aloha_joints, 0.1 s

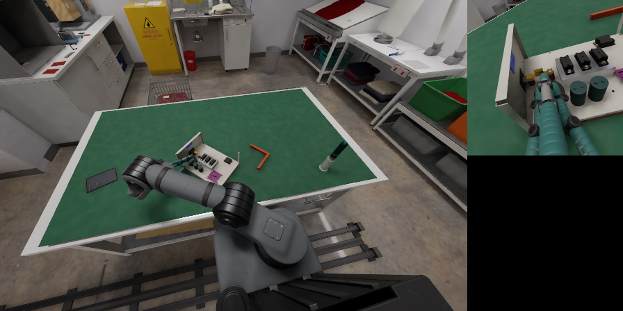R joints -48 -12 76 79 -95 94 99, 566 277 60, 65 -68 -34, -52 -73 45, 13. Torso joints 707. Base. Camera 12 152 772, 58 -13 -80, -22 -98 0
[-0.838, -0.212, 1.335, 1.375, -1.665, 1.632, 1.730, 0.10, 0.707, 0.000, 0.000, 0.000]

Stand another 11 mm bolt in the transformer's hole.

[-0.838, -0.211, 1.335, 1.374, -1.665, 1.633, 1.729, 0.19, 0.707, 0.000, 0.000, 0.000]
